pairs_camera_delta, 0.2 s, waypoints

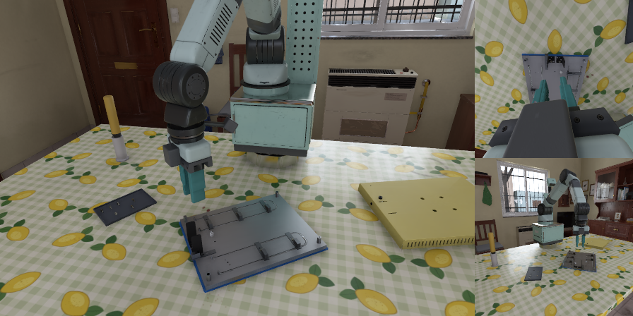R -90 69 641, 3 89 46, -56 -37 74, 26. Camera 1282, -4 -88 -46

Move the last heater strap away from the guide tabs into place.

position x=-2 y=+17 z=-12 rotation rx=+1.6 ry=+40.9 rz=+20.9
